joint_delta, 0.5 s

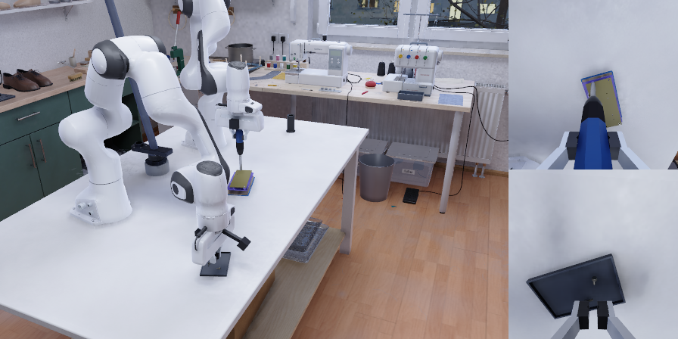R joints -10 27 -4 131 5 22 -202, 567 -499 805, -1 0 -100, 5 -100 0, 8. L joints 39 -8 4 154 2 34 -48, 359 78 943, 0 -1 -100, 100 0 0, 28. Camera 1158 -1452 1587, -40 82 -42, 90 42 -2

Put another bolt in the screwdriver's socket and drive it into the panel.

R500500500500500500500501 L501502500504502492498472
